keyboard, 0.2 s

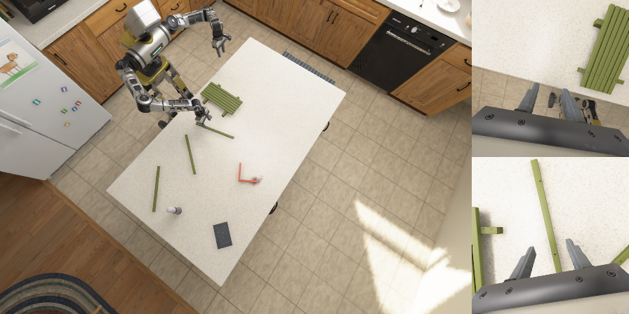R -161 1280 653, 24 97 -10, -38 0 -93, 60. L -64 1153 1160, 14 99 -9, -54 0 -84, 44. Base. Camera 1364, 3 95 30, 100 -4 0

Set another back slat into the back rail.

R> a7 f22 w3 x24
